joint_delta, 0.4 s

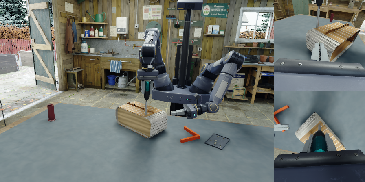R joints -15 44 -17 63 -8 74 -16, 594 -201 271, 2 1 -100, 36 -93 0, 31. L joints 5 65 4 92 87 54 21, 542 -47 138, 23 -95 -19, -97 -24 0, 2. Torso joints 532. Base. Camera 1608 -47 567, -94 -20 -28, -21 98 3

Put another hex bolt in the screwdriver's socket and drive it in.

R502504501502501496500469 L499499500499499500502498
